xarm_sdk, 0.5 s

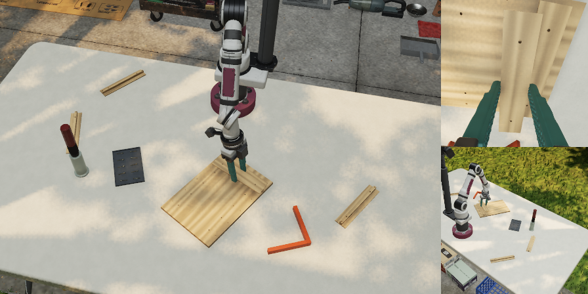R 359 95 54, 5 17 -98, -91 42 2, 38. Camera 1216 227 1241, -62 -14 -77, -23 97 1
arm.set_servo_cartesian([359.4, 94.9, 53.8, 178.7, 10.2, -114.8])
arm.set_gripper_position(405)

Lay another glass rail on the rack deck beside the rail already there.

arm.set_servo_cartesian([375.2, 71.0, 37.3, 179.5, 10.1, -118.2])
arm.set_gripper_position(0)
